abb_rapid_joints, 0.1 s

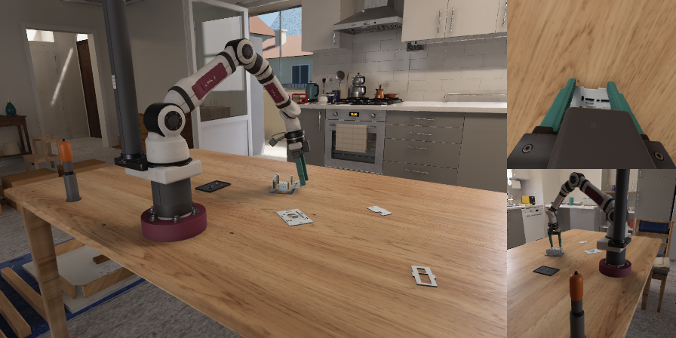R joints 8 51 86 -28 45 60, 479 -112 37, 7 -19 -98, -93 -38 0, 50. Camera -507 -701 372, 74 62 -25, 63 -77 -3
MoveAbsJ [8.2,50.7,85.7,-28.3,45.4,60.5], vmax, fine, tool0;
g_MoveTo 49.9;

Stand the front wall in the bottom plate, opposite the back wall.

MoveAbsJ [7.7,50.6,86.3,-27.9,44.7,61.1], vmax, fine, tool0;
g_MoveTo 46.5;
